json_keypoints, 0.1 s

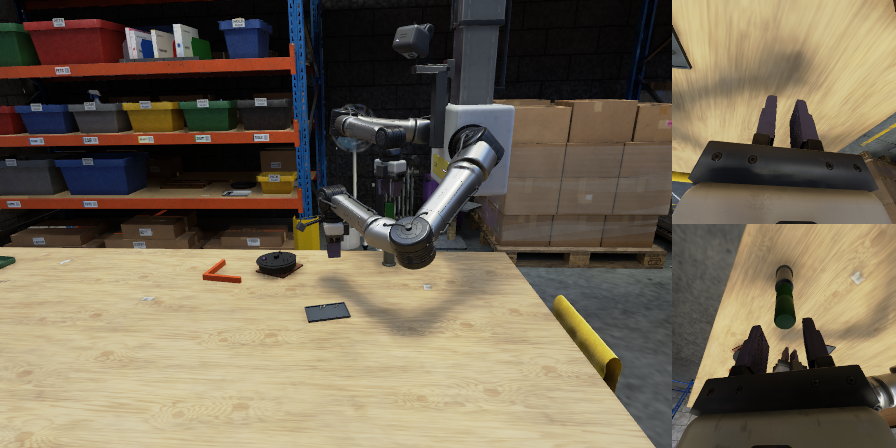R 274 89 256, 0 0 -100, -63 77 0, 44. L 461 212 99, 0 0 -100, 9 -100 0, 20. Base. Camera 458 1433 583, 0 -95 -31, -100 1 -3
{"right": {"points": [273.3, 89.6, 376.2, 293.7, 64.5, 256.4, 253.3, 113.8, 256.1]}, "left": {"points": [460.8, 211.6, 219.3, 462.6, 192.0, 99.3, 459.1, 231.6, 99.3]}, "base": [0.0, 0.0, 0.000]}

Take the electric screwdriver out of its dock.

{"right": {"points": [272.3, 89.4, 373.2, 292.9, 64.5, 253.4, 252.2, 113.4, 253.1]}, "left": {"points": [460.6, 211.6, 219.3, 462.5, 192.0, 99.3, 459.0, 231.6, 99.3]}, "base": [0.0, 0.1, 0.000]}
